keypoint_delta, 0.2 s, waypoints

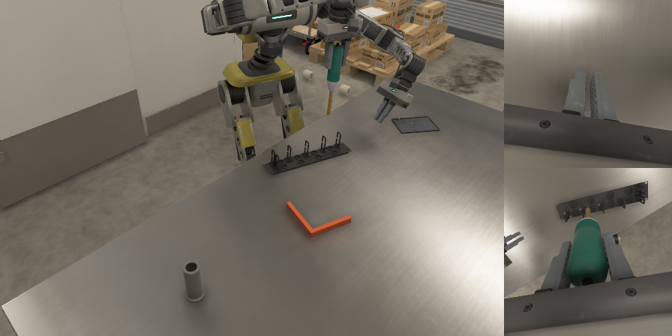R 233 484 1087, 0 100 0, -91 0 -40, 36. L 449 765 1251, -44 88 -20, -57 -10 81, 8. Base. Camera 1590, 0 62 78, 100 0 0

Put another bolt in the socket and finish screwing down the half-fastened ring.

R501500501489500493507499502 L527496516535519521543518516 B500500500
